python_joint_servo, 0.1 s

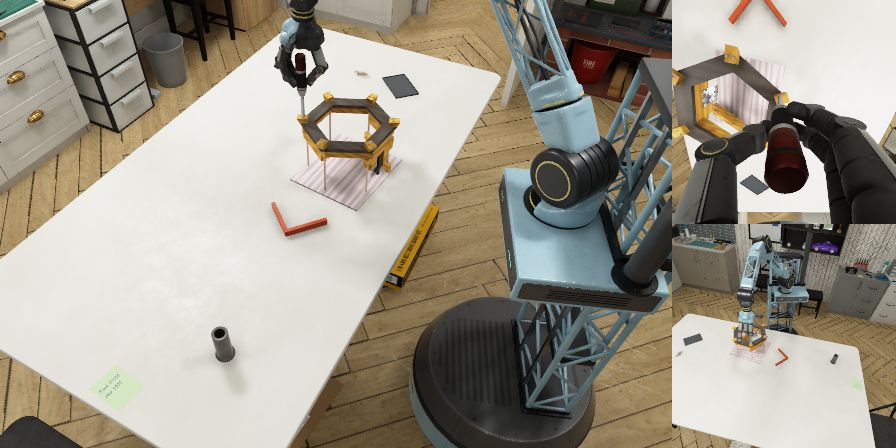R joints 51 38 34 82 -22 64 2, 730 -369 339, 5 -1 -100, 96 -28 6, 14, tips 0 -23 174, 30 11 176, 0 14 177, -30 95 176. Torso joints 506. Base. Camera 464 934 1154, 9 -67 -73, -99 -13 0
arm.servo_j([0.884, 0.661, 0.592, 1.423, -0.381, 1.117, 0.043])
arm.gripper.move(0.014)
arm.move_thumb(0.000, -0.023, 0.174)
arm.move_index(0.030, 0.011, 0.176)
arm.move_middle(0.000, 0.014, 0.177)
arm.move_ring(-0.030, 0.095, 0.176)
torso.move(0.506)
base.move(0.000, 0.000, 0.000)

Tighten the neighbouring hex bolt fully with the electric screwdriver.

arm.servo_j([0.885, 0.662, 0.591, 1.426, -0.381, 1.113, 0.042])
arm.gripper.move(0.001)
arm.move_thumb(0.000, -0.004, 0.167)
arm.move_index(0.030, -0.004, 0.168)
arm.move_middle(0.000, -0.003, 0.170)
